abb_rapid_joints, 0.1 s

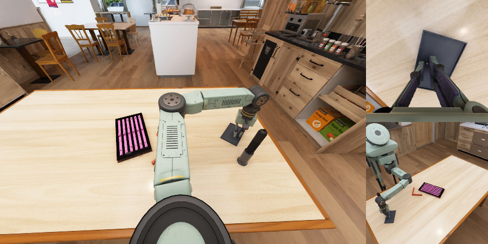R joints -9 95 91 92 85 89 122, 667 -327 25, 0 1 -100, 41 91 1, 10. Torso joints 586. Base. Head -2 45. Camera 237 -3 558, 71 -2 -71, -4 -100 0
MoveAbsJ [-9.3,95.1,91.2,92.0,84.8,88.8,121.8], vmax, fine, tool0;
g_MoveTo 10.3;
Set_torso [585.8];
Set_base [0.0,0.0,0.0];
Set_head [-2.0,45.1];

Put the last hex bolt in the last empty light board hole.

MoveAbsJ [-9.2,95.0,91.4,91.9,85.0,88.6,121.8], vmax, fine, tool0;
